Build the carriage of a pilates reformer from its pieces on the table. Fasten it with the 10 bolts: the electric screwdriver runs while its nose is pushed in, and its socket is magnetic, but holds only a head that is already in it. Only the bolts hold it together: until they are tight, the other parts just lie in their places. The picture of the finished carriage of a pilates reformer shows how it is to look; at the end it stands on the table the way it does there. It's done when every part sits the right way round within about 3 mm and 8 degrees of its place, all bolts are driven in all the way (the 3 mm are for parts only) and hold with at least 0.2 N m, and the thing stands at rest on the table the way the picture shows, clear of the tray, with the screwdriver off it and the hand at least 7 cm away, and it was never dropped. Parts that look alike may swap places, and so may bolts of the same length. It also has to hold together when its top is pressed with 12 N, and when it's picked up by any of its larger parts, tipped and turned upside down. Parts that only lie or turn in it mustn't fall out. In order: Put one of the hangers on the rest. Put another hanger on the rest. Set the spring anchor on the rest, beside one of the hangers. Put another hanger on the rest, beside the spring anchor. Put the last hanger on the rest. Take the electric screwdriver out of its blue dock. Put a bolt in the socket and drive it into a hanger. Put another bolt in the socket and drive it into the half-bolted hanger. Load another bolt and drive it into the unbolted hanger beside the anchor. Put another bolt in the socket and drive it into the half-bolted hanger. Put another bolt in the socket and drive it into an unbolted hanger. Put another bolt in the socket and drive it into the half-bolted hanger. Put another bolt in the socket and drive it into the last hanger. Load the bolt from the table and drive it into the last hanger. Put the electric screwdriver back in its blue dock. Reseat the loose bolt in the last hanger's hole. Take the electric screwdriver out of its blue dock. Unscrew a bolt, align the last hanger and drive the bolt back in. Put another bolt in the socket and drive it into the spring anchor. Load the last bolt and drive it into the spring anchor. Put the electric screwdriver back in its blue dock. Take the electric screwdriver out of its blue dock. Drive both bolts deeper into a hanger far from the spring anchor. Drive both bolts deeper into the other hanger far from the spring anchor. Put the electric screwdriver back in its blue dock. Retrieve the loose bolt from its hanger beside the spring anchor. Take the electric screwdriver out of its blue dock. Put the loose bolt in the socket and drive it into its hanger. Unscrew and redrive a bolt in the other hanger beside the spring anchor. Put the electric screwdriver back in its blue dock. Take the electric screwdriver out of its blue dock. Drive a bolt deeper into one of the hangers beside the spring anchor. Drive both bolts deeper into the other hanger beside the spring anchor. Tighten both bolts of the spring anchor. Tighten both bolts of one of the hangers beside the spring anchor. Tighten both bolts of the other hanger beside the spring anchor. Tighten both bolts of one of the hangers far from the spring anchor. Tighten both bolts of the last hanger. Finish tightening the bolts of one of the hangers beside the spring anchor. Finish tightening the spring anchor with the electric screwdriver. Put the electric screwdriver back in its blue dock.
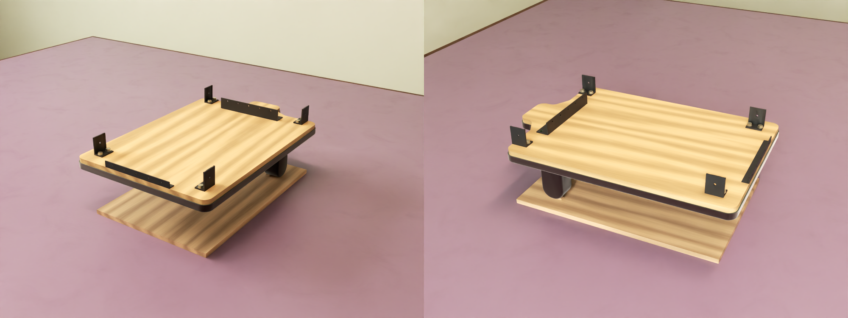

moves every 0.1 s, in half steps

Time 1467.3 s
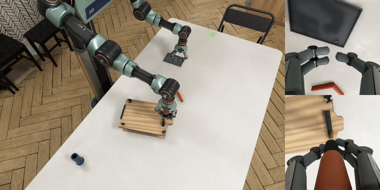C556 R521724368499600500595501470018t500478645i512515646m488512646e455650409 L554760500489599489597508478011t500515629i512486631m488487631e490681540

R496510501
hold
R497510502
hold
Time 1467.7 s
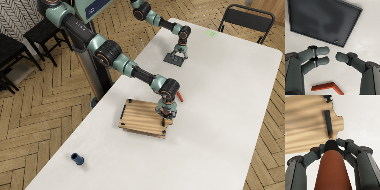C556 R521725368499600500595501470018t500478645i512515646m488512646e455650408 L553760500489599489597508478011t500515629i512486631m488487631e490681540

R496510501
R496506501
R496500501
R496496501
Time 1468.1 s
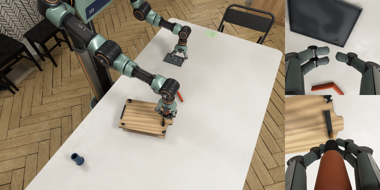C556 R521724368499600500595501470018t500478645i512515646m488512646e455650409 L554760500489599489597508478011t500515629i512486631m488487631e490681540

R496494501
R494496502
hold
R496498501
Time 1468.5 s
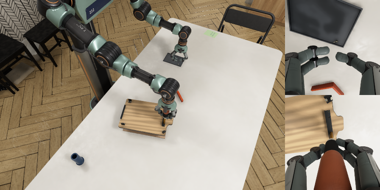C556 R521724368499600500595501470018t500478645i512515646m488512646e454652409 L554760500489599489597508478011t500515629i512486631m488487631e490681540

hold
hold
hold
R497496502
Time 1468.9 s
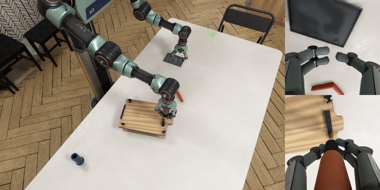C556 R521724368499600500595501470018t500478645i512515646m488512646e454652409 L554760500489599489597508478011t500515629i512486631m488487631e490681540

hold
hold
hold
hold
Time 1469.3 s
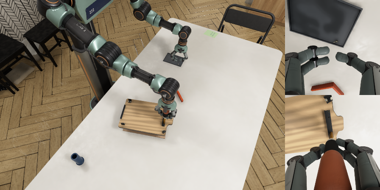C556 R521724368499600500595501470018t500478645i512515646m488512646e454652409 L554760500489599489597508478011t500515629i512486631m488487631e490681540

hold
R497496500
hold
hold
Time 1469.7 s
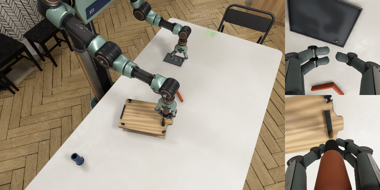C556 R521724368499600500595501470018t500478645i512515646m488512646e454652409 L554760500489599489597508478011t500515629i512486631m488487631e490681540

hold
hold
hold
hold
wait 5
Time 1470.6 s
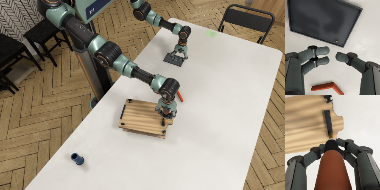C556 R521724368499600500595501470018t500478645i512515646m488512646e454652409 L554760500489599489597508478011t500515629i512486631m488487631e490681540

hold
R497496502
hold
R497494502
hold
R496492501
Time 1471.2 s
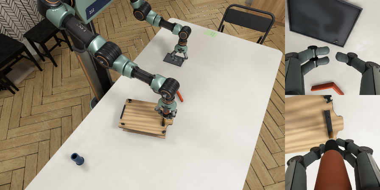C556 R521724368499600500595501470018t500478645i512515646m488512646e454652409 L554760500489599489597508478011t500515629i512486631m488487631e490681540

hold
Ri500474486
R497490502
R498488501
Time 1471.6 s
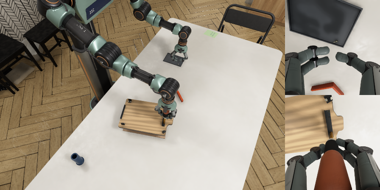C556 R521723368499600500595501470018t500478645i512515646m488512646e453653409 L554760500489599489597508478011t500515629i512486631m488487631e490681540

hold
R497492502
R495492504
R495490504
